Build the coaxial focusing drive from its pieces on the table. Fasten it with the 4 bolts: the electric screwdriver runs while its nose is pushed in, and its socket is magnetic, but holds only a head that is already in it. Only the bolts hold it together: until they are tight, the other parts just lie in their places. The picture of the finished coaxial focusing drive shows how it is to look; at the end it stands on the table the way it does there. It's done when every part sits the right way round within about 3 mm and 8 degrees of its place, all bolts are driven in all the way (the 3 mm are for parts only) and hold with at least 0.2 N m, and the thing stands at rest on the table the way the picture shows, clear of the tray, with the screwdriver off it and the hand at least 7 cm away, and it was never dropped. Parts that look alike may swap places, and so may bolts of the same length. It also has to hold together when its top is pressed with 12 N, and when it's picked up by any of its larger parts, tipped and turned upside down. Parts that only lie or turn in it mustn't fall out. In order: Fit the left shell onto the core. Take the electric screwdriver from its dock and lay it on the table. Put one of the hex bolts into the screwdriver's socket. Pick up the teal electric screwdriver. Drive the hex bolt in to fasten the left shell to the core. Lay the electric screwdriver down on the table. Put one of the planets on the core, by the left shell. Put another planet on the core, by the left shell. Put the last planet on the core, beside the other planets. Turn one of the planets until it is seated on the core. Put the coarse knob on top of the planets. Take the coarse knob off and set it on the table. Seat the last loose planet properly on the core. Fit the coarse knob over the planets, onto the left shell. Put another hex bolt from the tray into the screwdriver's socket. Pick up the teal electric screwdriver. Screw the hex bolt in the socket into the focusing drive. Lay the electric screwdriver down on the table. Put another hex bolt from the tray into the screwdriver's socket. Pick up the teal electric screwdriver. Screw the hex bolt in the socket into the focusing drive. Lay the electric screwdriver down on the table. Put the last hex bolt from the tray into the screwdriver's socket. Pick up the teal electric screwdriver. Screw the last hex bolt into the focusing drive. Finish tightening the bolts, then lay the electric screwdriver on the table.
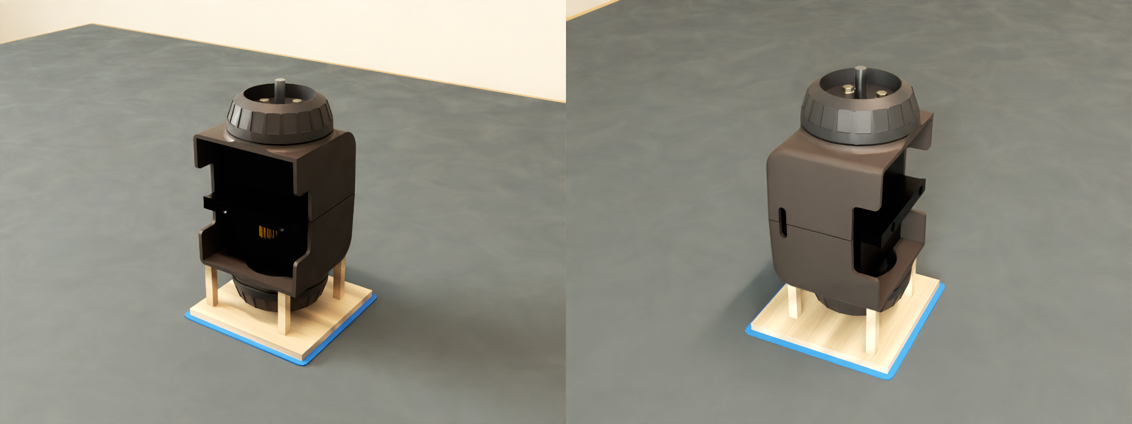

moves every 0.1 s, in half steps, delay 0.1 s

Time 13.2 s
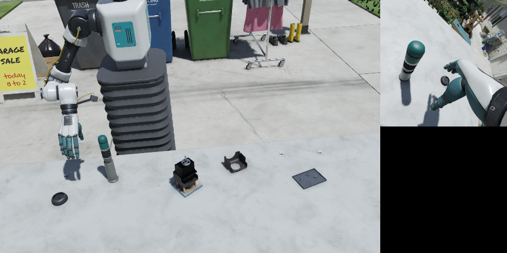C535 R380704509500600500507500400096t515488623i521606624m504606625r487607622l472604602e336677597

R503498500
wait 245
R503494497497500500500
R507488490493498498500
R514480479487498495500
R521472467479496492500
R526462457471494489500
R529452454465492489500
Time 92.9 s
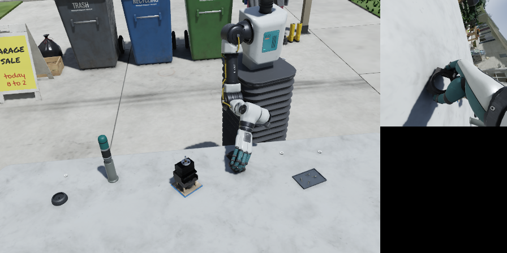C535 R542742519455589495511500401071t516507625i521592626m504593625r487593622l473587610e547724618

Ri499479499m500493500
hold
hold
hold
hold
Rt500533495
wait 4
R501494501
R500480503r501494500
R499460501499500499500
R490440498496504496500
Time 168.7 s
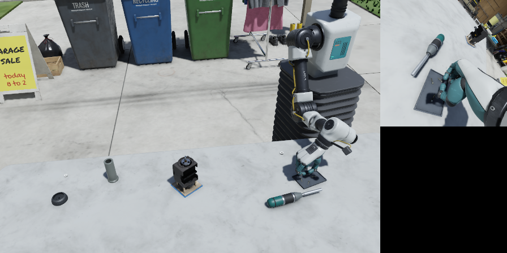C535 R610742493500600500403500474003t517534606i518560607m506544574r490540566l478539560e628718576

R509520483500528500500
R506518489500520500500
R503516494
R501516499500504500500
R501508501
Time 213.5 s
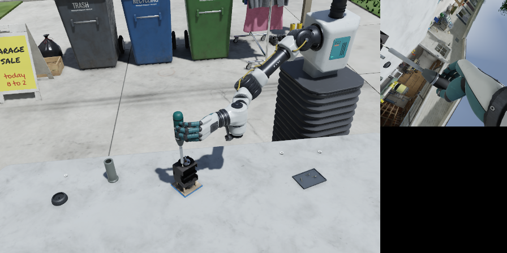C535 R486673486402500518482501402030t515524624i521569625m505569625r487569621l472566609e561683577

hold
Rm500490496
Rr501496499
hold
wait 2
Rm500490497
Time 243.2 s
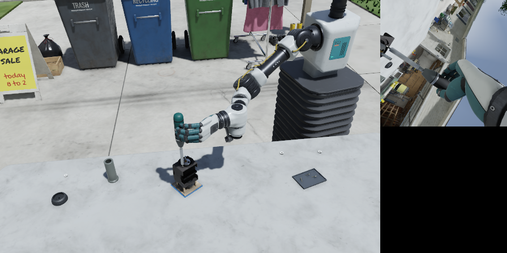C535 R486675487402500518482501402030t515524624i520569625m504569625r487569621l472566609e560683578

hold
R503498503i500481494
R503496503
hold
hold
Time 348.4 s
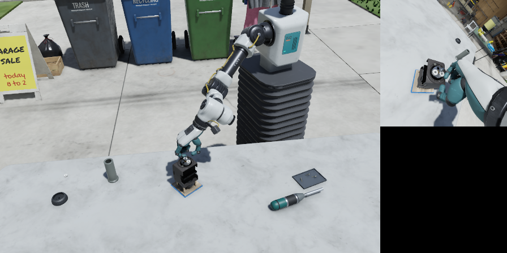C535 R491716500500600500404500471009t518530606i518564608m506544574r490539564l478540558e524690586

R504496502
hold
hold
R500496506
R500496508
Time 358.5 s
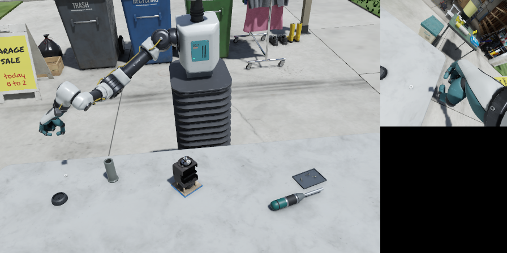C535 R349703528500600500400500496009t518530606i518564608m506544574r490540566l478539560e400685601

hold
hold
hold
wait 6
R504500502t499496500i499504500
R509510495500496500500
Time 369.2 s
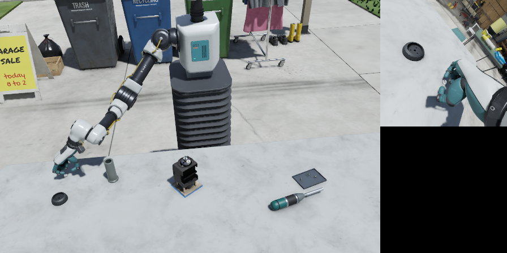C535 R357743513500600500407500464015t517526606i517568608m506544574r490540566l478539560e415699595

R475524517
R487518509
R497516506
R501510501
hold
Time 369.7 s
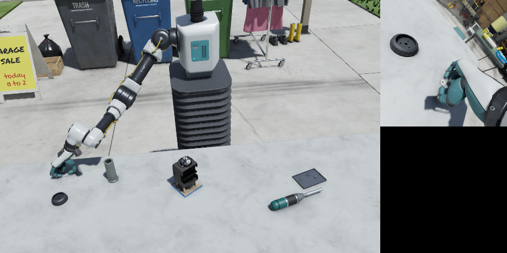C535 R352750515500600500407500464015t517526606i517568608m506544574r490540566l478539560e414699596

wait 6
R501496504
hold
R501498504
hold
R503500503
hold
Ri499501500
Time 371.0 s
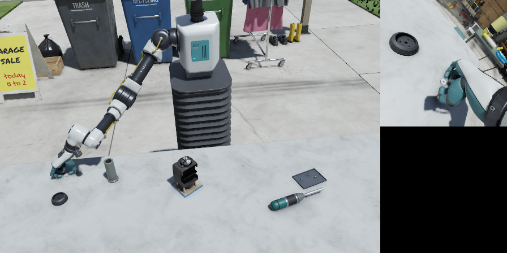C535 R352750515500600500407499464015t517526606i518568607m506544574r490540566l478539560e415699596

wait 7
Ri499500501
Rt500505500i500496501
hold
R503496503i500495500
Ri501495500
Ri500495500
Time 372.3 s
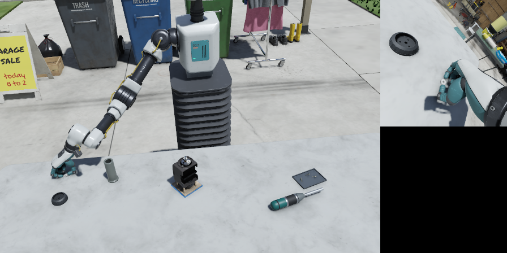C535 R352750515500600500407500464008t517530606i518564608m506544574r490540566l478539560e415699596

Rt500501500i500495500
Rt500502500i500495500
Rt500503500i500499500
Rt500501499i500499499l501500499
Rt501502498i501497498m500500497r500501498l501500497
Rr500500497
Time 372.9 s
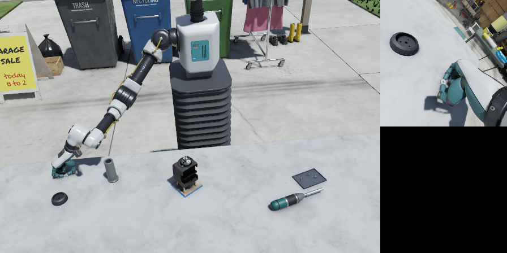C535 R352750515500600500407500464005t517532606i518560608m506544574r490540566l479539560e415699596

Rt501503499i501496499m500500497r500500497l501500497
Rt500502500m500500497r500500497l500500497
R501494501m500500497r500500497
R501494501m500500497l500501498
R501492501m500500497r500501498
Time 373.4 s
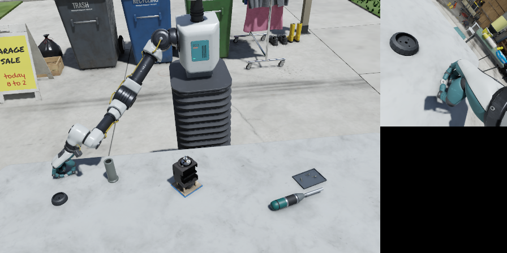C535 R352750515500600500407500464004t517533606i519559608m507544569r490540561l479539555e415699596

R503490503m500500497l500501499
R503488503l500501499
R501486504t500503498i500496498r499501499
hold
Rm500501500
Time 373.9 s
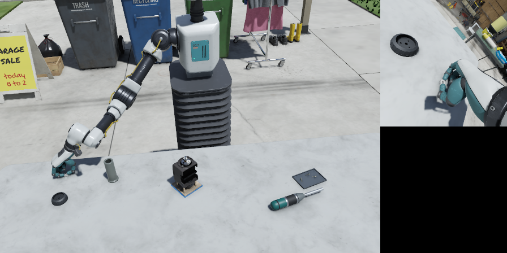C535 R352749515500600500407500464004t517533607i519559608m507544565r490541559l479540553e414699596

Rr500501499
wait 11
R503490503
R504478502
R508464500500496500500
R523456498500490500500
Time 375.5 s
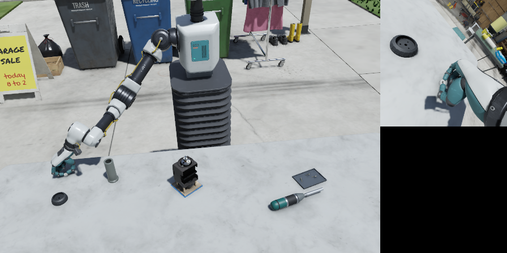C535 R352747515500600500407500464004t517533606i518559608m507545565r490542558l479541553e413699597

R541450495500482500500
R564442493500474500500
R581434488500468500500
R594432487501464499500
R598434486501462499500
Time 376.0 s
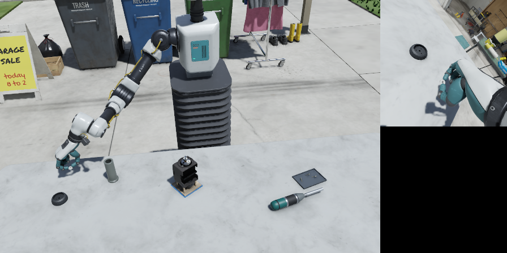C535 R363736513499600500414499449004t517533606i518559608m507545565r490542558l479541553e411700603

R598436486500458497500
R598440486500458497500
R600444484500458497500
R604448483500458500500
R603452482500458500500i501496499
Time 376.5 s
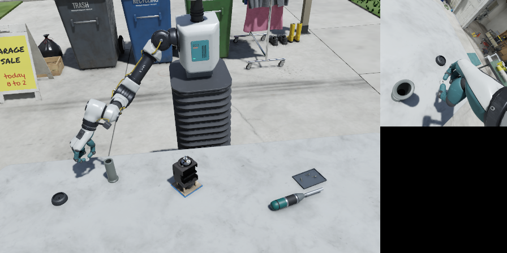C535 R386722509500600500435500424004t517533606i518559608m507545565r490542558l479541553e412702604

R601454483500458500500
R600456484500458497500
R598460486500458497500
R598462486501458499500
R600464484500458500500
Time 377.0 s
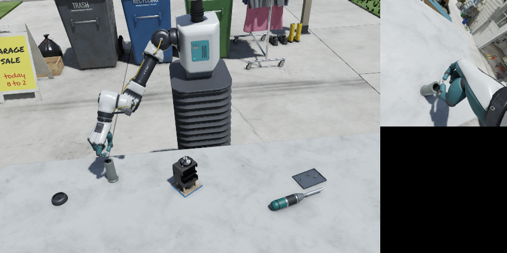C535 R409712505500600500464500407004t517533606i519559609m507545565r490542558l479541553e421705597

R601466486500460500500
R601470486500460500500
R600472484499460499500
R601474483499458499500
R600478484500458500500
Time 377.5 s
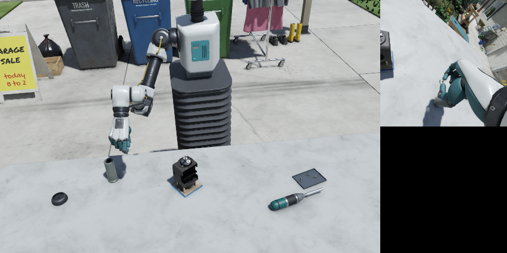C535 R433705501500600500498500400004t517533606i519559609m507545565r490542558l479541553e437706587

R600480484500458500500i500496497
R598484486501458499500
R597486487501460499500
R600492487500458500500
R600500487499460499500
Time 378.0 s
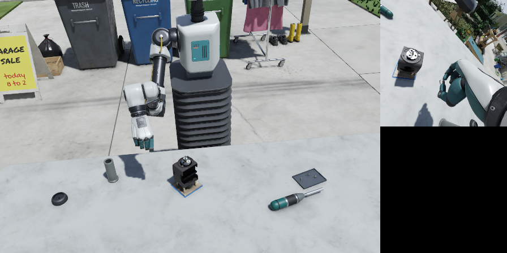C535 R456701497500600501532501405004t517533606i518559608m507545565r490542558l479541553e454703579

R600506484499460499500
R591506484499462499500
R577506486500468500500
R556506492500478500500
R533510497500488500500
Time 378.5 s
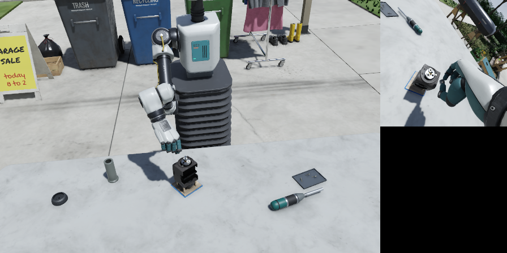C535 R478703493500600501560500420004t517533606i518559608m507545565r490542558l479541553e469699575

R518512499
R507508502499498499500
R504502502
hold
hold
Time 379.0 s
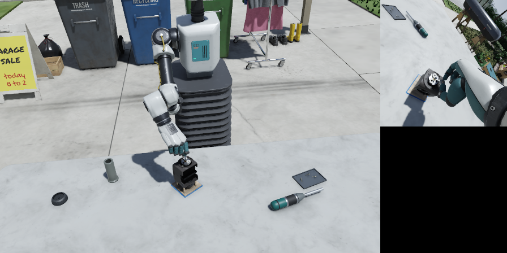C535 R483706492501600500565500424004t517533606i518559608m507545565r490542558l479541553e471699575

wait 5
Rt500502499
hold
hold
hold
hold
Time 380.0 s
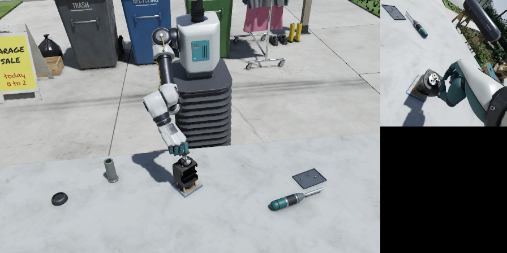C535 R483706492501600500565500424004t517533606i518559608m507545565r490542558l479541553e471699575

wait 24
R503498500
R507506493500500503500
R512518486
R512530486t500503498
R507538490501502501500
R503536497
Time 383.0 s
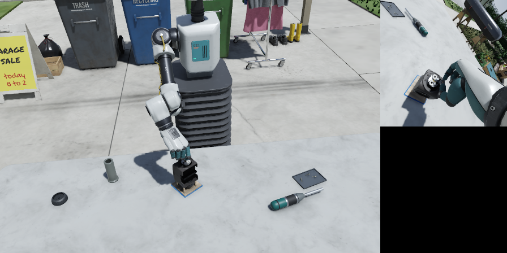C535 R484710489500600501565501424004t517533606i518559608m507545565r490542558l479541553e472698575

R503528500
R503514503
hold
hold
hold
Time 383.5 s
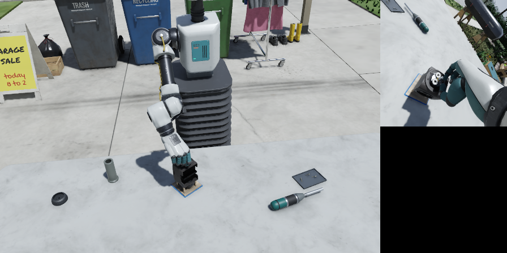C535 R485715489499600501564501423004t517533606i518559608m507545565r490542558l479541553e473700576

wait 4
R501498501
R501500501
R501502501
hold
R501502501
R501496501i501496499
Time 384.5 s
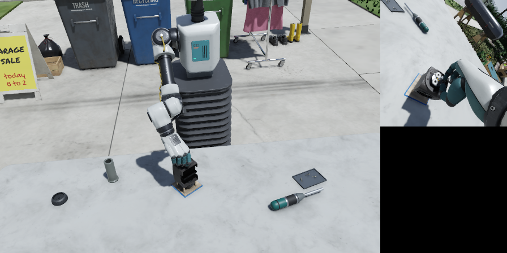C535 R485716489499600501564501423004t517533606i518559607m507545565r490542558l479541553e473700576

hold
hold
hold
hold
hold
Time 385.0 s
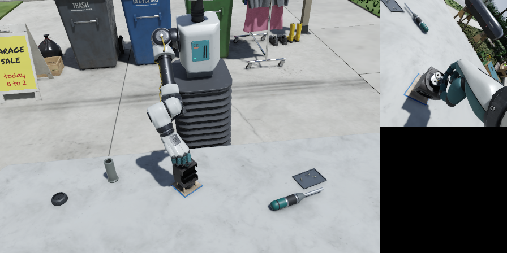C535 R485716489499600501564501423004t517533606i519559608m507545565r490542558l479541553e473700576

hold
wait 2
R503498506497500500500
R504496507
R504496507t500503499
R505496506
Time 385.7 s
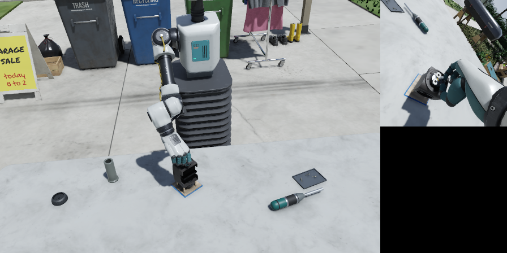C535 R485716489499600500564500423004t517533606i519559608m507545565r490542558l479541553e473701577

hold
R506498503
R504498502
Rt501503498
R503498503
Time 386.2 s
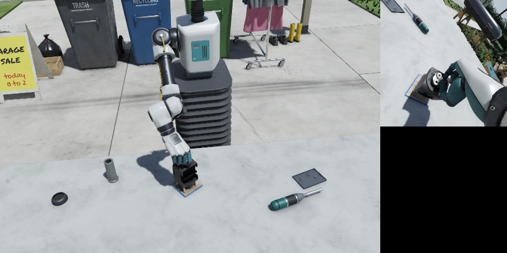C535 R485716490499600500564500423004t517533607i519558608m507545565r490542558l479541553e473701577

hold
hold
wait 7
Rt501502499i500498499
Rt500501500i500499500
R501498501t500498500i500502500
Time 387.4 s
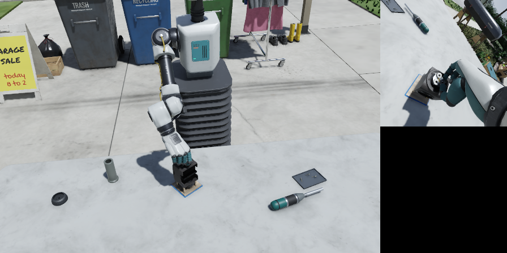C535 R485716490500600500564500423004t517533607i518559608m507545565r490542558l479541553e473701577

R494498497t500495501i500504500
R486500497t500496500i500504500
R478498496500500500500i499504500m500500501r500500501l500500501
R474498502t500501499m500499504r500498503l500499503
R476498509m500500506r500498504l500499504
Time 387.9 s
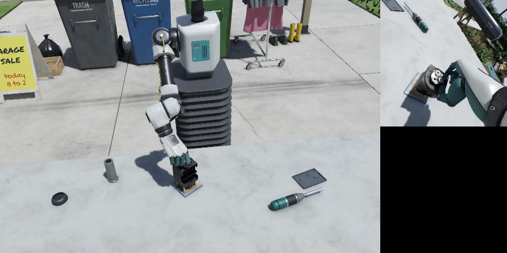C535 R483716489500600500564501423010t517529607i518563608m507545566r490542558l479541553e471701577

R482500513t501501500m500500506r500500502l500499504
R494500514m500500504r500500502l501499503
R502498511m500499503r500500502l500500502
R508496509
R507496505r500500502l500500501
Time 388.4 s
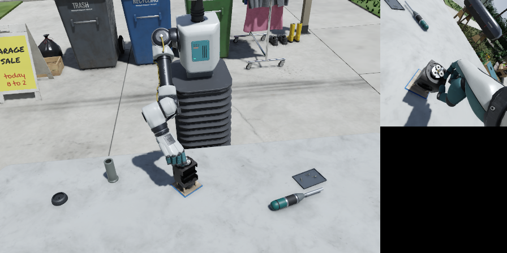C535 R480717491500600500564500423009t518530607i518564608m507543574r490541563l478539559e468703578

R507496502r500500502
hold
R503496503
hold
R503496503
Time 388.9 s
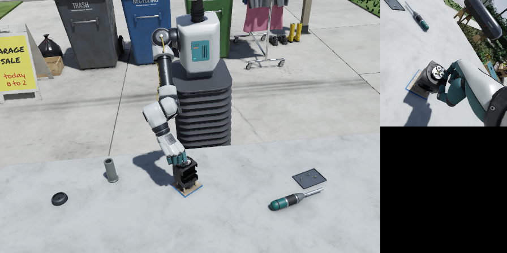C535 R480717491500600500564500423009t518530607i517565608m507543574r490541565l479539559e469703578

R501496499i500499499
R499496496
R496496496
hold
hold
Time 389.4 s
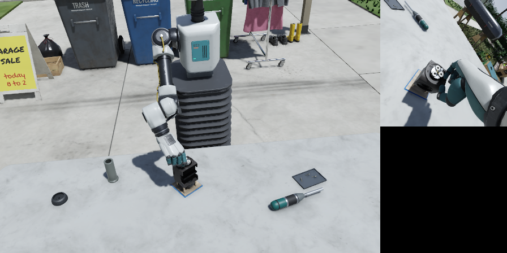C535 R480717490500600501564501423009t518530607i518564607m507543574r490541565l479539559e469702578

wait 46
R503484503
R503468503
R501456501
R501456499t500499500i500501501
R502474493500504500500
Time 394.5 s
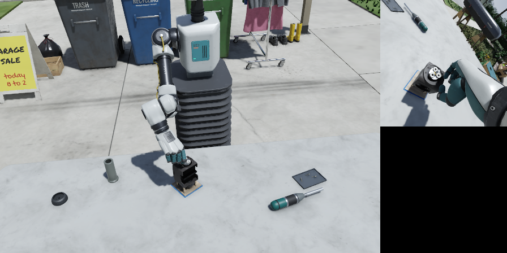C535 R480712490500600500564500423009t518530607i518564607m507543574r490541565l479539559e469701576

R502494485500508500500i500501500
R501522472500514500500
R498538456500518500500
R498558442500524500500
R496568433499528501500
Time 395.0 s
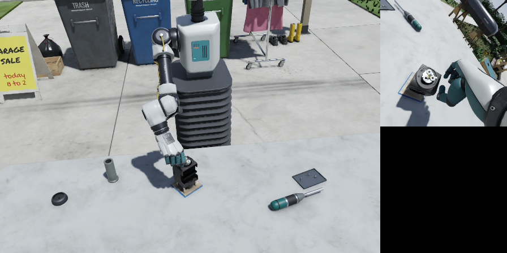C535 R479713485500600501558501418010t518529607i518565608m507543574r490541565l479539559e470698574

R497568435499528501500
R497560440497526500500
R498544456497520500500
R497530470497514500500
R499512484497508503500
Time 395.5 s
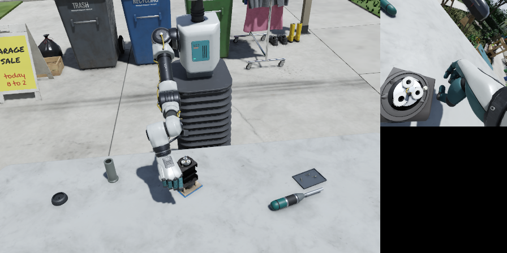C535 R478729470500600501540501408010t518529607i518565608m507543574r490541565l479539559e471691569

hold
hold
hold
hold
hold
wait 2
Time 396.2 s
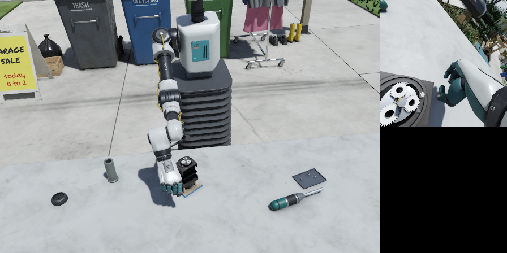C535 R478731467499600500537500407010t518529607i518565608m507543574r490541565l479539559e472690568

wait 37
R501494501
R501488501
R501476501
R501458504
R501442504
R503426503
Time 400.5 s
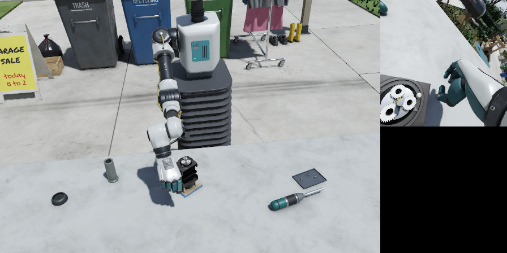C535 R478726468499600500537500407010t518529607i518565608m507543574r490541565l479539559e472689568

R503418503
R501418501
R501428501
R501446501
R501462501
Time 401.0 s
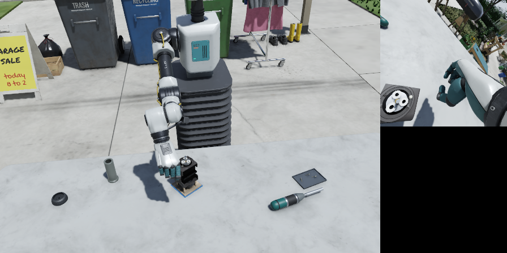C535 R478709467499600500537500407010t518529607i518565608m507543574r490541565l479539559e472684565

R503480503
hold
hold
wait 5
B500498503
B500494511
